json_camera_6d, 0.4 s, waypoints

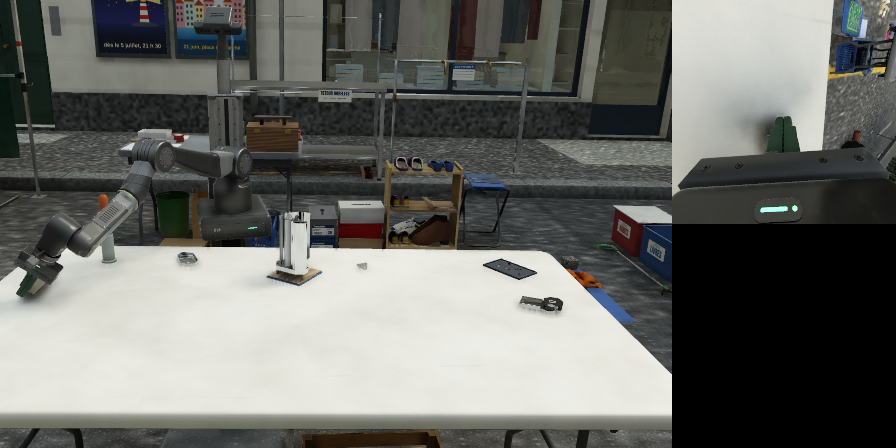R -881 189 1712, -60 77 21, -80 -55 -23, 0. Base. Camera 1518, 2 -95 -31
{"arm": {"position": [-0.881, 0.189, 1.712], "rotation": [0.060, 0.307, -0.950, -0.801, -0.552, -0.230], "gripper": 0.000}, "base": [0.000, 0.000, 0.000]}

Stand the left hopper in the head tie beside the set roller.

{"arm": {"position": [-0.841, 0.183, 1.716], "rotation": [0.406, 0.291, -0.866, -0.850, -0.227, -0.475], "gripper": 0.000}, "base": [0.000, 0.000, 0.000]}
